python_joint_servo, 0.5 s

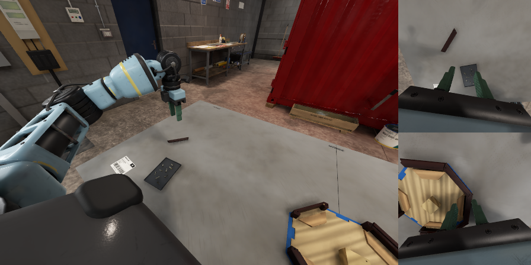R joints 100 69 -66 109 -95 96 -121, 473 -384 131, 1 1 -100, -36 -93 -1, 33. L joints 119 63 -73 87 -91 106 9, 530 443 226, 0 -2 -100, -25 -97 1, 45. Torso joints 371. Base. Head 38 38. Camera 195 53 525, 62 48 -62, 62 -79 0
right.servo_j([1.738, 1.197, -1.149, 1.896, -1.657, 1.679, -2.104])
right.gripper.move(0.033)
left.servo_j([2.074, 1.100, -1.267, 1.514, -1.586, 1.858, 0.160])
left.gripper.move(0.045)
torso.move(0.371)
base.move(0.000, 0.000, 0.000)
head.move(0.663, 0.663)

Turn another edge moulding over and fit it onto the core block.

right.servo_j([1.935, 1.174, -1.067, 1.933, -1.499, 1.927, -1.271])
left.servo_j([1.993, 1.059, -1.267, 1.357, -1.667, 1.770, 0.877])
torso.move(0.369)
